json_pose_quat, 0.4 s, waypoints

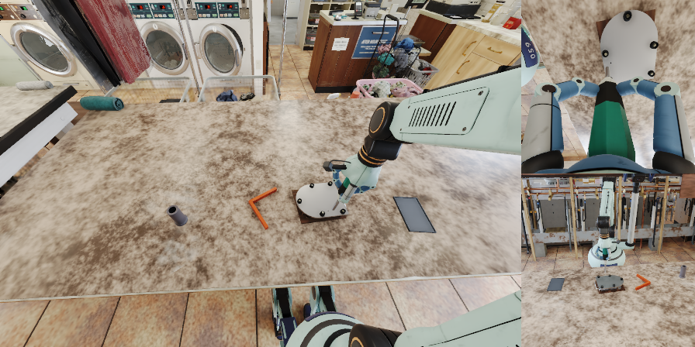R 333 -64 183, 0 3 -100, 82 -57 -2, 28, tips 0 -22 132, 20 9 133, -19 12 132. Base. Camera 57 207 639, 62 -3 -78, -4 -100 0
{"arm": {"position": [0.333, -0.064, 0.183], "rotation": [0.012, -0.886, -0.464, -0.007], "gripper": 0.028, "thumb": [0.000, -0.022, 0.132], "index": [0.020, 0.009, 0.133], "middle": [-0.019, 0.012, 0.132]}, "base": [0.000, 0.000, 0.000]}

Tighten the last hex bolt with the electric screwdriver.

{"arm": {"position": [0.331, -0.031, 0.180], "rotation": [0.016, -0.889, -0.458, -0.009], "gripper": 0.014, "thumb": [0.000, -0.005, 0.120], "index": [-0.007, -0.005, 0.110], "middle": [0.005, -0.001, 0.111]}}
